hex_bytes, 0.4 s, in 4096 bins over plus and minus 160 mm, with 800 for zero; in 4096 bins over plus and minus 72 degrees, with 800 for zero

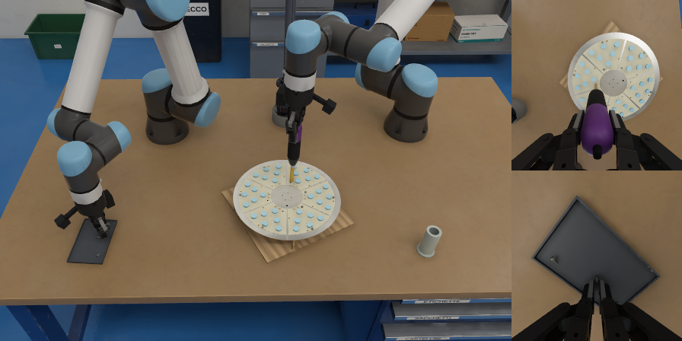R -422 1006 779, -1 100 0, -62 0 79, 6. L 110 781 940, 0 100 -1, -33 -1 -94, 35. Camera 1034, 0 70 71, 100 0 0

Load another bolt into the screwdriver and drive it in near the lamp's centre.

81580E800806804807E80800800800800800800B49
